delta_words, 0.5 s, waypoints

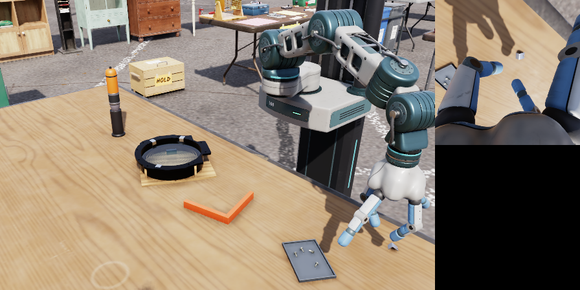R 353 525 663, 0 100 1, 50 1 -87, 30, tips 0 -24 158, 124 0 138, 0 25 158, -124 0 138. Base. Camera 1354, 0 45 89, 100 0 0

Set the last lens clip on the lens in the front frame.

R right 25 down 5 near 21 ccw 3 open 1t500500500i499500500m500501499r500500500 B500500500
